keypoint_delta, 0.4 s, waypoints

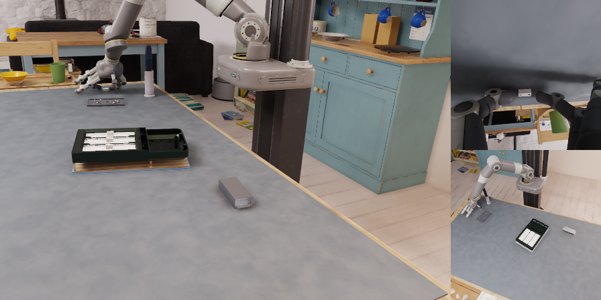R -527 481 1882, -32 83 45, -89 -11 -44, 35, tips 0 -30 157, 30 124 157, 0 28 161, -30 123 158. Base. Camera 490, 2 37 93, 100 -5 0

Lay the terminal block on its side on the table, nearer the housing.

R500503499494500496507501502t500505501i500500500m500494500r500502498 B500500500
